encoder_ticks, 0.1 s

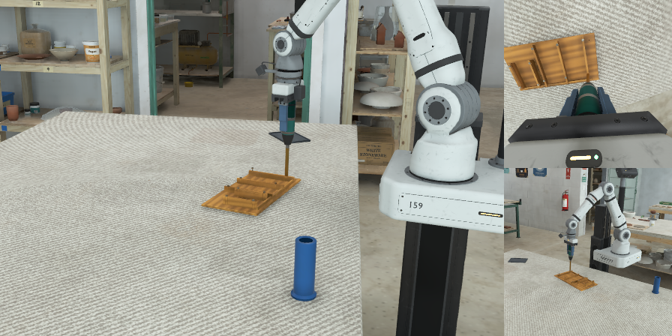R joints 112 22 117 0 41 -13, -110 -424 930, -1 0 -100, -99 15 1, 35. Torso joints 480. Base. Camera 1537 43 1335, -90 -31 -30, -33 94 1
3319,2297,3380,2043,2512,1905,35,480,0,0,2048

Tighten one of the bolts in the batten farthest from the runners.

3319,2295,3379,2043,2514,1908,0,480,0,0,2048
